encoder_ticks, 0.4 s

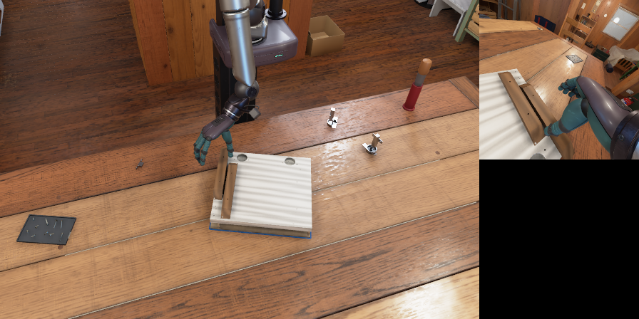R joints 32 45 15 119 60 -46 -6, 481 -243 106, 29 -11 -95, 16 -97 16, 87, tips 15 -5 125, 21 98 126, 4 97 126, -13 97 122, -27 96 106. Torso joints 706. Base. Camera 1367 -459 1087, -64 21 -74, 30 95 1
2416,2558,2217,3403,2728,1528,1975,87,15,-5,125,21,98,126,4,97,126,-13,97,122,-27,96,106,706,0,0,2048

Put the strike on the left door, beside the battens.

2511,2552,2207,3430,2376,1597,2024,96,15,-10,124,21,104,125,4,105,126,-13,105,122,-28,103,103,706,0,0,2048
